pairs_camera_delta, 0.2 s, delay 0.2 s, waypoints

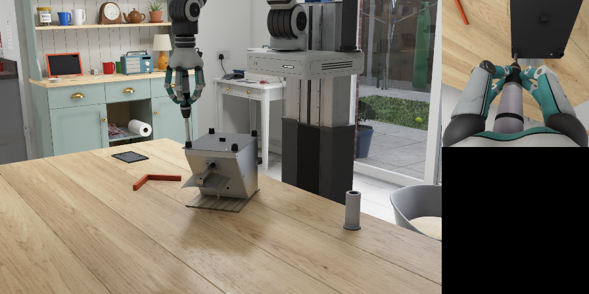R -101 -140 1533, 0 97 24, 27 23 -94, 24, tips 0 -22 146, 17 2 143, 9 15 145, -12 16 146, -23 -5 146. Base. Camera 571, -2 -97 -24

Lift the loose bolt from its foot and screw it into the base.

position x=+0 y=-15 z=-4 rotation rx=+0.1 ry=-0.3 rz=-0.1 grip=-15 thumb thumb_x=-2 thumb_y=+21 thumb_z=-12 index index_x=-17 index_y=-15 index_z=-6 middle middle_x=-17 middle_y=-7 middle_z=-9 ring ring_x=+16 ring_y=-23 ring_z=-19 little little_x=+36 little_y=+8 little_z=-26 | base forward=-1 left=+0 turn_left=+0.0
